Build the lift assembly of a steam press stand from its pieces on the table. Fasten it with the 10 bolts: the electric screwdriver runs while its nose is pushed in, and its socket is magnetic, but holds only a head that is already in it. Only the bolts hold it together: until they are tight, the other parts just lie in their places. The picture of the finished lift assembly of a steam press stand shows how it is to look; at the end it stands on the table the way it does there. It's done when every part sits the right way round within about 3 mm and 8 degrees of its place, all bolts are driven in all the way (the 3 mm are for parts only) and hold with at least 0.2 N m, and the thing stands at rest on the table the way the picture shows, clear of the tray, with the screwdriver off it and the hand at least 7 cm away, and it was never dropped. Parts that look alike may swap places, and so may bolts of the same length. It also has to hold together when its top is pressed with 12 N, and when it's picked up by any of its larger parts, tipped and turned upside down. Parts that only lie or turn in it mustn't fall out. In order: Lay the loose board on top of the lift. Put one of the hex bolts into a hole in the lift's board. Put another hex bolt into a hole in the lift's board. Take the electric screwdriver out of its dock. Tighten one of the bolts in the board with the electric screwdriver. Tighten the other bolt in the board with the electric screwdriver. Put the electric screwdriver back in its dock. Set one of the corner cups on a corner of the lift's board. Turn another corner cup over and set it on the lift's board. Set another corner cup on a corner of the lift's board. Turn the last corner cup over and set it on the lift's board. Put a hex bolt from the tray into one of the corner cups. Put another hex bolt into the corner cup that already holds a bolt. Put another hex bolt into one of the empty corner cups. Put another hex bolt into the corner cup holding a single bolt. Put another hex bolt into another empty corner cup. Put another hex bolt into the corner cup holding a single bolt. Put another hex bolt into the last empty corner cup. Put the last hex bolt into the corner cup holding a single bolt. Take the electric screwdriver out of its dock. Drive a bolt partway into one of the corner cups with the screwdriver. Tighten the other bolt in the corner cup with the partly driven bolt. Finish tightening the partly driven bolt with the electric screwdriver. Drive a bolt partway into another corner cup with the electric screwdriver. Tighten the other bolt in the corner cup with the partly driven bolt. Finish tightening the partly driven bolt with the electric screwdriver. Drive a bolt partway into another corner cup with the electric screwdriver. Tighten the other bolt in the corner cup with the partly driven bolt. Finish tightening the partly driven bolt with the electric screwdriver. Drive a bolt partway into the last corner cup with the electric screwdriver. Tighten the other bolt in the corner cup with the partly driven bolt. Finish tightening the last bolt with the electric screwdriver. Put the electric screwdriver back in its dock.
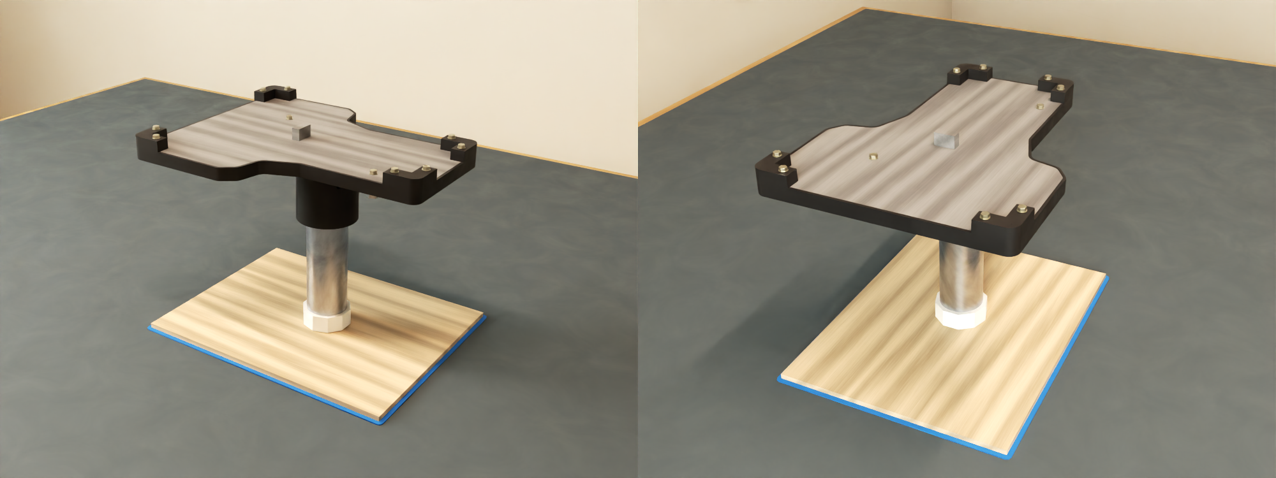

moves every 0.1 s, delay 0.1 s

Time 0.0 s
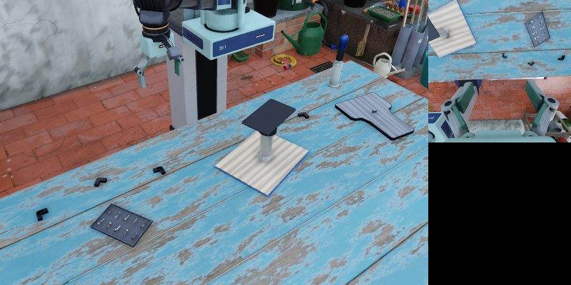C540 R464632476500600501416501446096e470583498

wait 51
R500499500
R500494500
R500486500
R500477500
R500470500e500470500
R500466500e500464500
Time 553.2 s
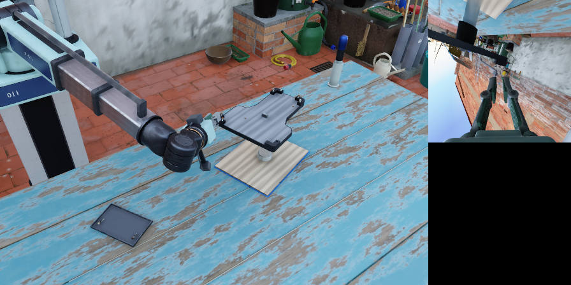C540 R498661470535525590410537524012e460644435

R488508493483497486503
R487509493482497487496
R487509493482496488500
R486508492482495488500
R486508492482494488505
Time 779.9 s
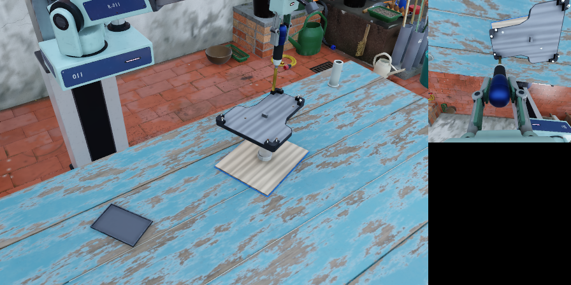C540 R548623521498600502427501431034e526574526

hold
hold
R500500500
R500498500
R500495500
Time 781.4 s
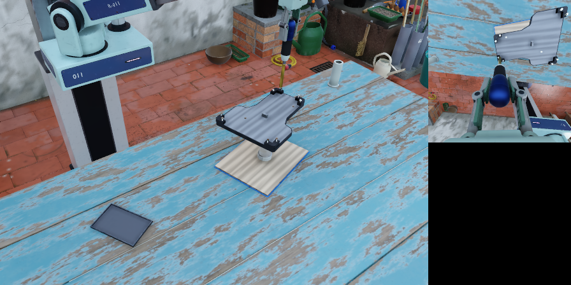C540 R555619520498600503427501431034e532570524

R505500499
hold
hold
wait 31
R499500502
R498500503
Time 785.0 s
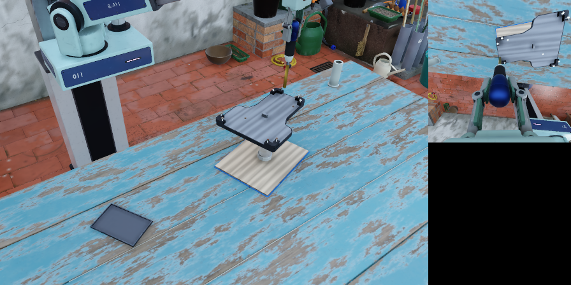C540 R557619519499600503427501431034e534570524

R496501505
R495502505
R496503504
R497502502
R499501501
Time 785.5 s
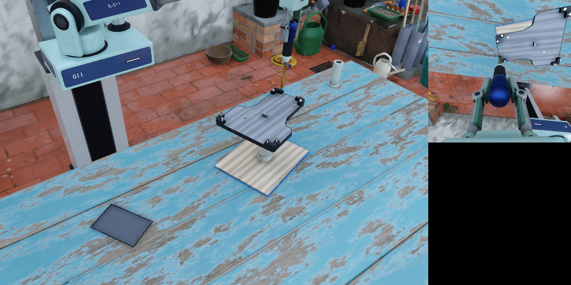C540 R555620521499600503427501432034e532571525

R499500500
R500500500
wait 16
R499499501
hold
hold
hold
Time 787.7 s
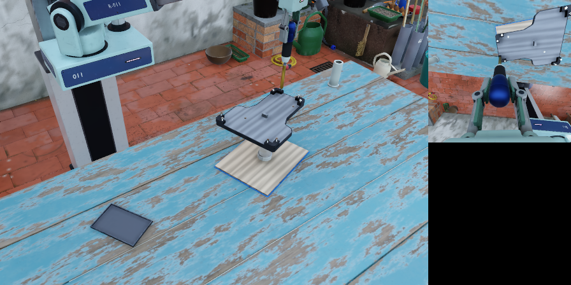C540 R555621522499600503427501431034e532571526

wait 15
R500500500
R500501500
hold
R499500501
R499500501
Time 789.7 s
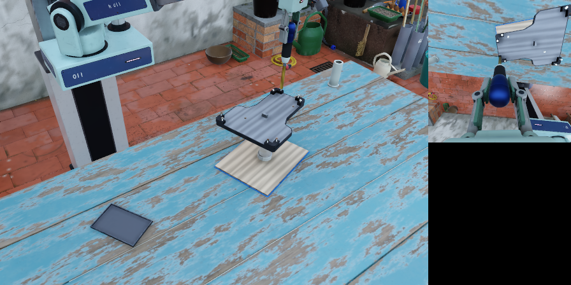C540 R555621522499600503427501431034e532572526

R500501500
R500501500
R500501500
R500502500
hold
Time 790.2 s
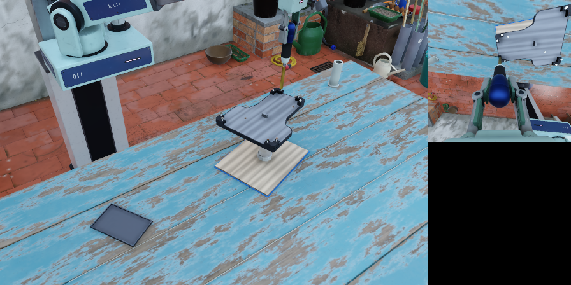C540 R555622522499600503427501431034e532572526

hold
hold
hold
hold
hold
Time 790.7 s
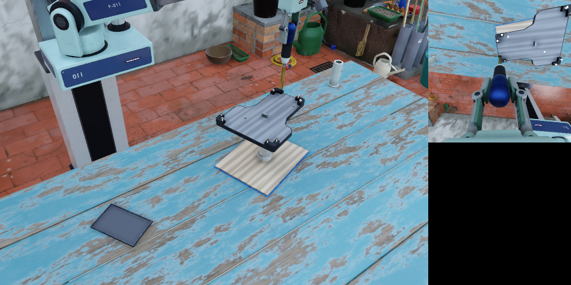C540 R555622522499600503427501431034e532572526

hold
hold
hold
hold
hold
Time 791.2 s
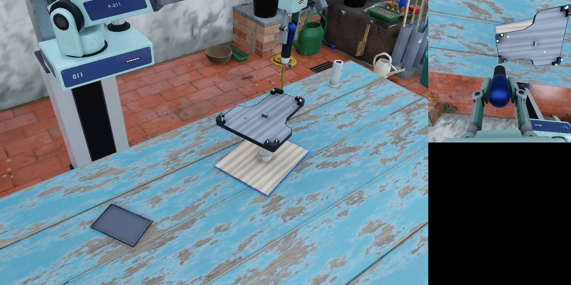C540 R555622522499600503427501431034e532572526

hold
hold
hold
hold
hold
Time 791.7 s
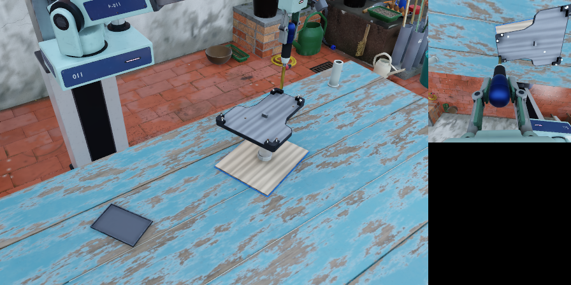C540 R555622522499600503427501431034e532572526

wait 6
R500501500
R500500500
R500499500
R500498500
hold
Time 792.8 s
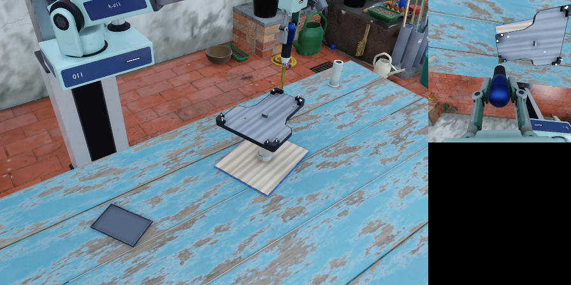C540 R555622522499600503427501431034e532572526

R500497501
hold
hold
R499498501
hold
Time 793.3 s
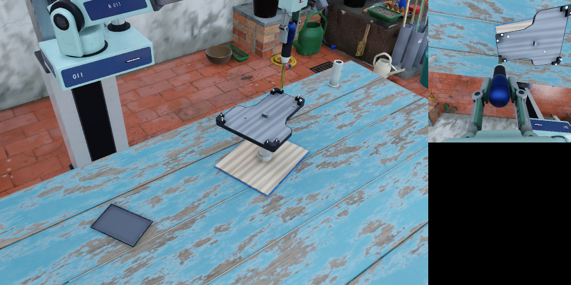C540 R555621522499600503427501431034e532572526

hold
R500500500
hold
hold
hold
R500499501501500500500
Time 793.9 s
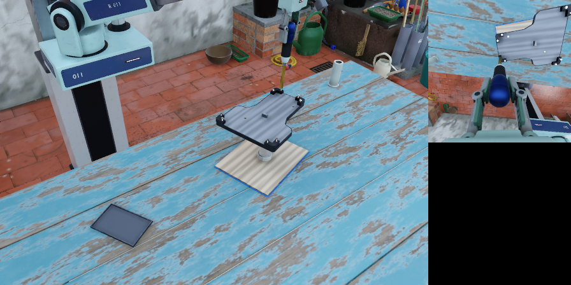C540 R555621522499600503427501431034e532572526

hold
hold
hold
hold
hold
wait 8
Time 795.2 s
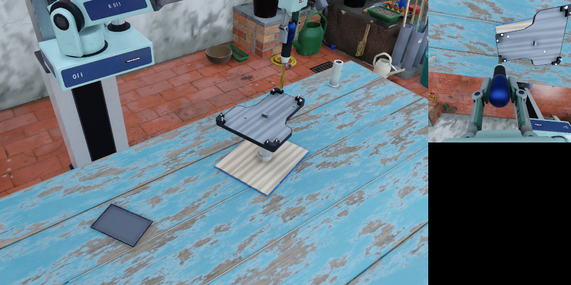C540 R555621522499600503427501431034e532572526

R501499501
R501500501
hold
R500501501
hold
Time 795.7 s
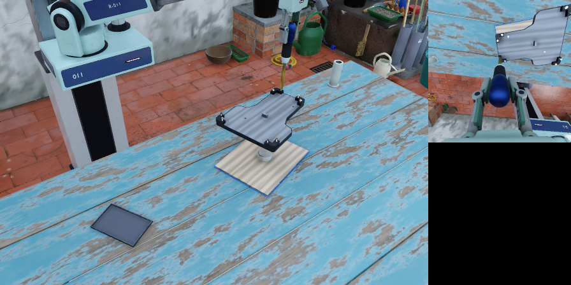C540 R555622522499600502427501431034e532572527

R500501501
R500502501
R500502500
R500503499
R501503500
hold
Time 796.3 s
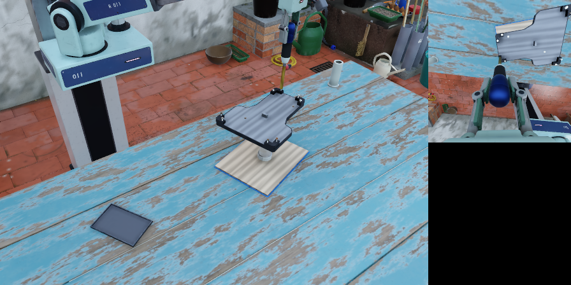C540 R555622522499600502427501431034e532572527

hold
R501503502
R500503501
R499503501
R499503501
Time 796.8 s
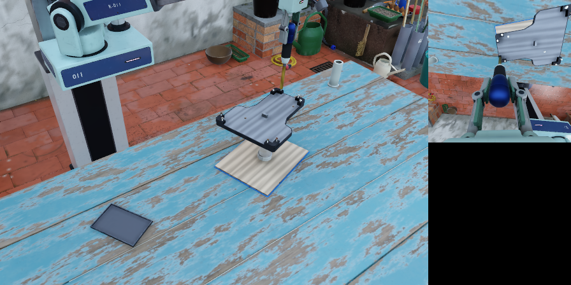C540 R555622522499600502427500432034e532573527

hold
R500503500
R501503500
hold
hold
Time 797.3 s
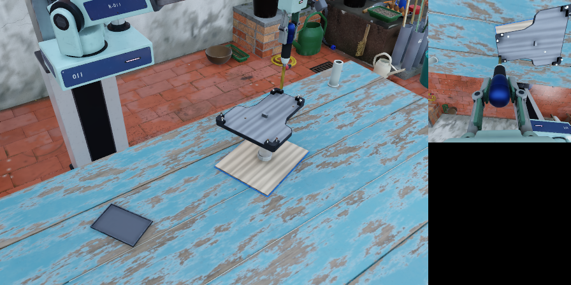C540 R555622522499600502427501431034e532573527

R501503501
R500503501
hold
R500503500
hold
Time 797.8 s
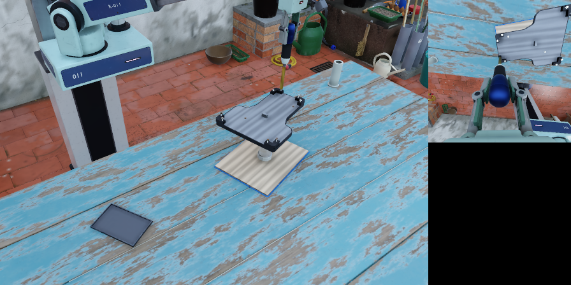C540 R555622522499600502427501431034e532573527

R501504500
hold
R500503501
hold
hold
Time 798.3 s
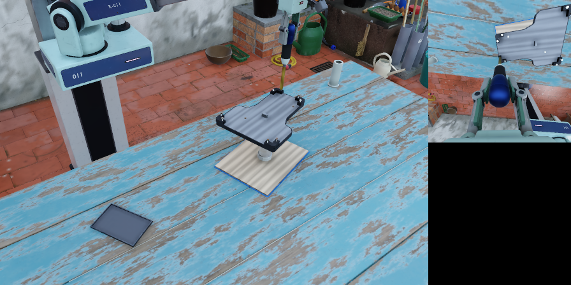C540 R555623522499600502427501431034e532573527

R500503500
hold
hold
R500504500
hold
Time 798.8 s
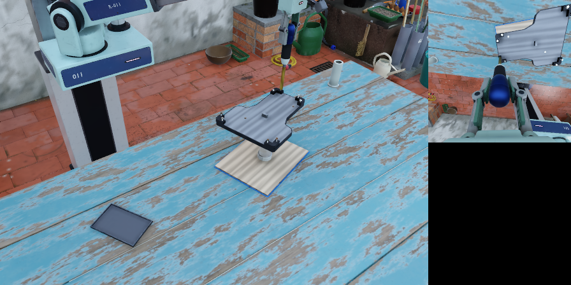C540 R555623522499600502427501431034e532573526

R501503501
hold
hold
hold
hold
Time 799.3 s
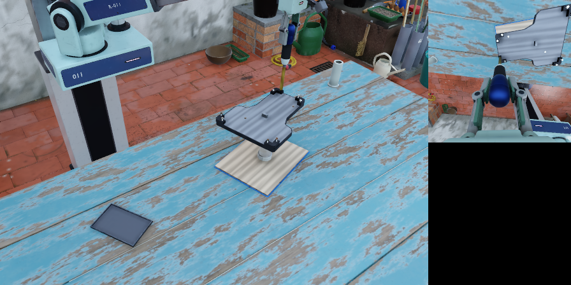C540 R555623522499600502427501431034e532573527

hold
hold
hold
R501503500
hold
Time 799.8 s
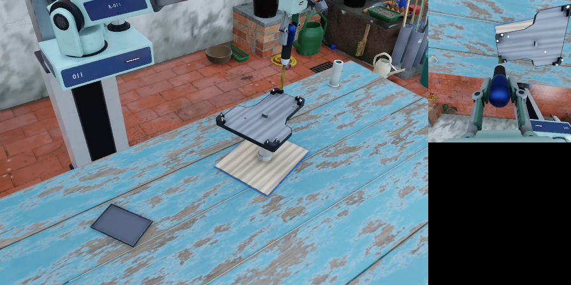C540 R555623522499600502427501431034e532573527

hold
R501504500
hold
hold
hold
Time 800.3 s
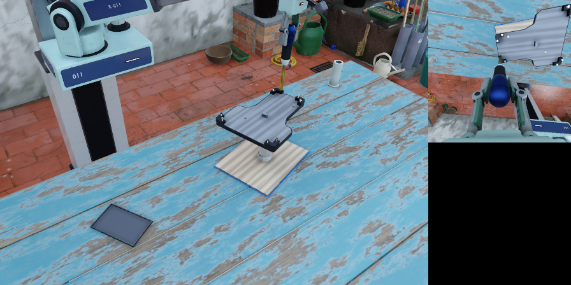C540 R555623522498600503427501431034e533574526

hold
R501504501
hold
hold
R500503501
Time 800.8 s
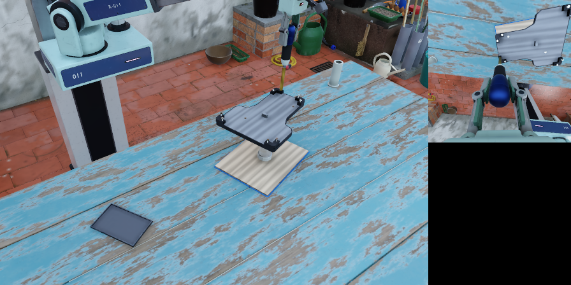C540 R555623522498600502427500431034e533574527

hold
hold
R501503501
hold
hold
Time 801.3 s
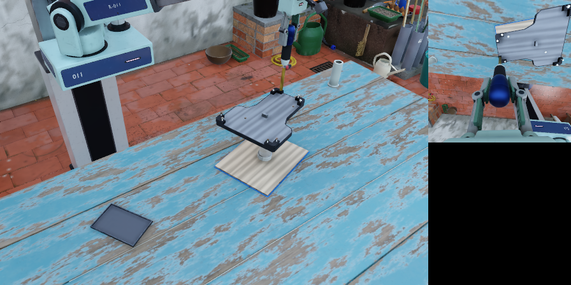C540 R555624522499600502427501431034e532574527

hold
hold
R501504501
hold
hold
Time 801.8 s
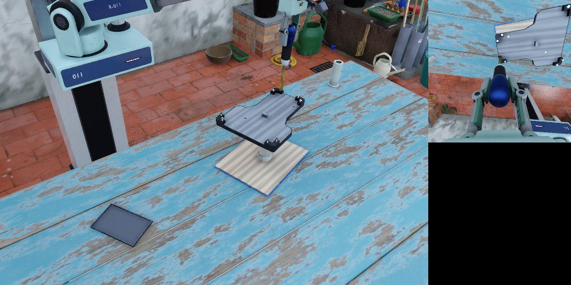C540 R555624522498600502427500431034e533574527

R501503500
hold
hold
hold
hold
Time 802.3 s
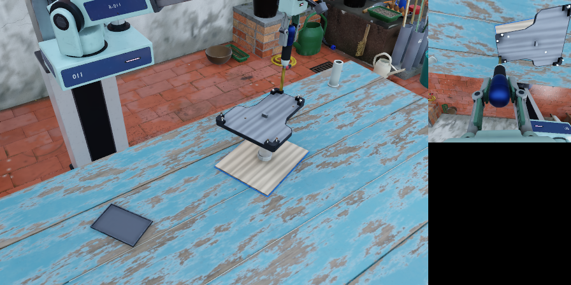C540 R555624522498600502427500431034e533574527

hold
hold
hold
hold
hold
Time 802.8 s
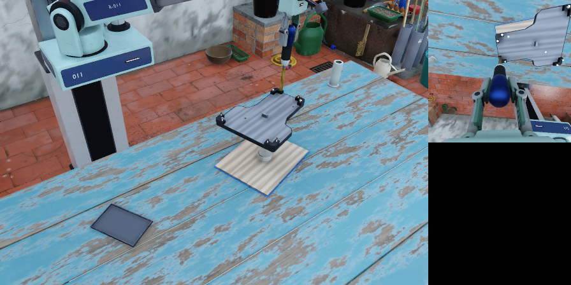C540 R555624522498600502427500431034e533574527

hold
hold
hold
hold
hold
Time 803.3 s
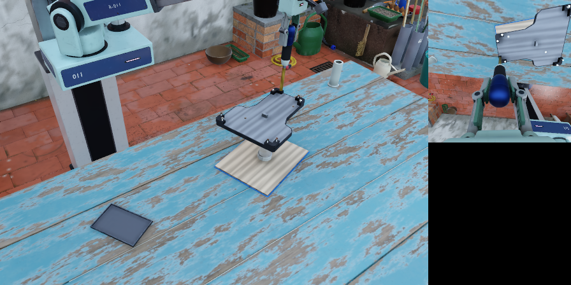C540 R555624522498600502427500431034e533574527

hold
hold
hold
hold
hold
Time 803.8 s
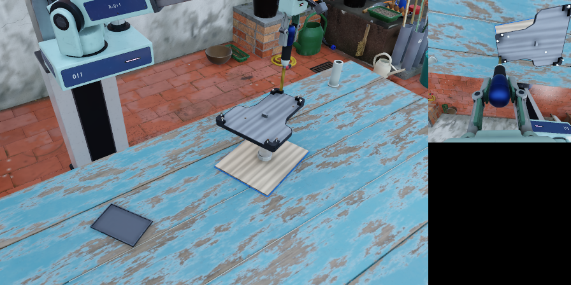C540 R555624522498600502427500431034e533574527

R500502501
R500500501
R500498501
R500496500
R500494500
